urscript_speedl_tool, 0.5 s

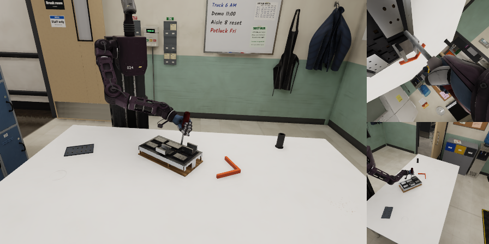R 40 501 993, 40 19 -90, 82 38 44, 0, tips 31 52 87, 16 28 63, 5 28 64, -7 22 61, -18 23 61. Base. Camera 671, 1 41 91, 100 -2 0

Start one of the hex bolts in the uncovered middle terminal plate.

speedl(in_tool([0.003, -0.028, -0.019, 0.03, -0.17, 0.26]), a=5)
rq_move(255)
set_thumb([0.000, 0.000, 0.000])
set_index([0.000, 0.000, 0.000])
set_middle([0.000, 0.000, 0.000])
set_ring([0.000, 0.000, 0.000])
set_little([0.000, 0.000, 0.000])
set_base([0.000, 0.000, 0.000])
